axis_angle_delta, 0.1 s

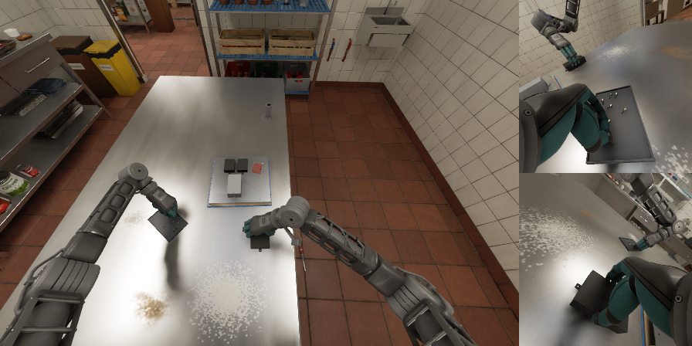R 401 -4 791, 0 0 -100, -3 100 0, 62, tips 15 10 124, 21 87 126, 4 87 125, -12 88 121. L 484 384 761, -23 7 -97, 35 94 -2, 0, tips 18 -39 106, 19 -51 108, 7 -45 62, -10 -43 56. Base. Head 0 57. Camera 231 0 1481, 55 0 -83, 0 -100 0

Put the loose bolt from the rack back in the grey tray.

right position: 0.0 0.0 0.1; rotation: -0.91 0.36 0.20 0.1; gripper: 4.7; thumb: 0.0 1.8 -0.2; index: 0.0 -0.9 0.0; middle: 0.0 -0.8 -0.1; ring: 0.0 -0.2 0.0
left position: -0.1 0.0 -0.2; rotation: -0.49 0.81 0.32 0.3; gripper: 0.0; thumb: 0.0 0.2 0.0; index: 0.0 -0.2 0.0; middle: 0.0 0.0 0.0; ring: 0.0 0.1 0.1
base: 0.0 0.0 0.0
